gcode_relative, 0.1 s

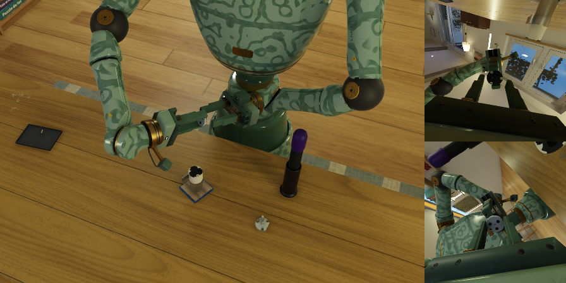R 376 -37 168, -78 59 -20, -3 -36 -93, 36. L 352 -18 164, 79 -59 20, 59 81 4, 46. Base. Camera 1075 285 989, -60 -25 -76, -37 93 -1

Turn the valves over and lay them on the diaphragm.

T1 G91 G1 X0.0 Y0.0 Z0.0 A0.0 B0.0 C0.0 S34.2
T2 G91 G1 X1.5 Y-2.3 Z0.1 A-0.7 B-0.7 C0.3 S43.9
